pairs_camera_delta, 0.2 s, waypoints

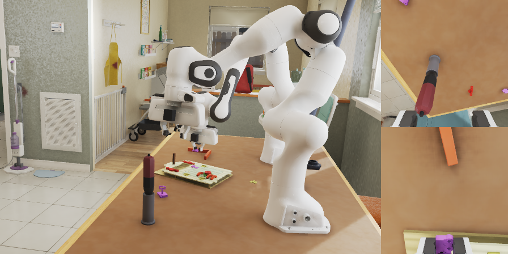R 37 107 1905, -5 98 21, 87 14 -47, 17. L -54 21 1257, -9 99 12, 88 14 -46, 56. Camera 590, 4 -98 -22

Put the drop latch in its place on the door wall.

R: position x=-11 y=+10 z=-51 rotation rx=+0.0 ry=+0.5 rz=+0.1 grip=-17 | L: position x=+6 y=+13 z=-52 rotation rx=-1.0 ry=-0.5 rz=-0.1
